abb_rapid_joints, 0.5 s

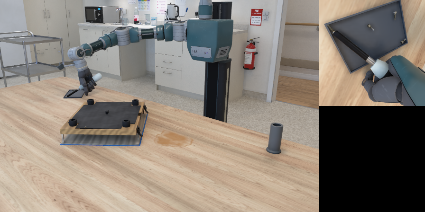R joints 85 50 -98 55 -75 91 -73, 582 -345 16, -3 71 -70, -34 -67 -66, 0, tips 35 64 103, 20 38 67, 5 37 67, -9 33 63, -22 32 60. Torso joints 577. Base. Camera 1443 988 472, -68 -66 -32, -69 72 -1
MoveAbsJ [84.8,50.0,-98.4,54.7,-75.1,90.7,-72.7], vmax, fine, tool0;
g_MoveTo 0.0;
Set_thumb [34.8,64.2,102.6];
Set_index [20.0,38.2,66.9];
Set_middle [5.4,36.7,67.0];
Set_ring [-9.1,33.0,62.6];
Set_little [-22.2,32.0,59.6];
Set_torso [577.3];
Set_base [0.0,0.0,0.0];

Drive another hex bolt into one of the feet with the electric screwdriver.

MoveAbsJ [79.8,55.8,-92.9,56.0,-62.8,82.1,-76.0], vmax, fine, tool0;
Set_thumb [34.3,64.7,102.5];
Set_index [20.3,46.2,56.9];
Set_middle [5.4,44.6,60.9];
Set_ring [-9.6,41.9,54.6];
Set_little [-22.1,39.8,49.4];
Set_torso [578.6];
Set_base [0.0,-0.1,0.0];
